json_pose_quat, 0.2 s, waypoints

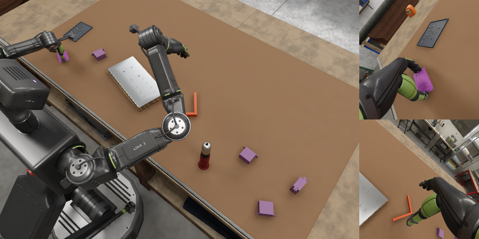R 557 -127 1055, 0 0 -100, 100 0 0, 96, tips 15 -12 123, 21 106 124, 4 106 125, -13 107 122, -28 104 102. L 425 545 775, 0 1 -100, -44 -90 -1, 64, tips 15 -7 125, 24 -85 126, 6 -87 125, -10 -43 57, -22 -41 51. Base. Camera -32 -666 1863, 42 35 -84, 64 -77 0
{"right": {"position": [0.557, -0.127, 1.055], "rotation": [0.001, -0.707, -0.707, 0.001], "gripper": 0.096, "thumb": [0.015, -0.012, 0.123], "index": [0.021, 0.106, 0.124], "middle": [0.004, 0.106, 0.125], "ring": [-0.013, 0.107, 0.122], "little": [-0.028, 0.104, 0.102]}, "left": {"position": [0.425, 0.545, 0.775], "rotation": [0.004, -0.975, 0.224, 0.001], "gripper": 0.064, "thumb": [0.015, -0.007, 0.125], "index": [0.024, -0.085, 0.126], "middle": [0.006, -0.087, 0.125], "ring": [-0.010, -0.043, 0.057], "little": [-0.022, -0.041, 0.051]}, "base": [0.000, 0.000, 0.000]}

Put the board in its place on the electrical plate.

{"right": {"position": [0.557, -0.127, 1.056]}, "left": {"position": [0.426, 0.545, 0.790], "rotation": [0.006, -0.975, 0.224, 0.000], "gripper": 0.049, "thumb": [0.015, -0.015, 0.125], "index": [0.023, -0.084, 0.126], "middle": [0.006, -0.081, 0.125], "little": [-0.021, -0.041, 0.052]}}
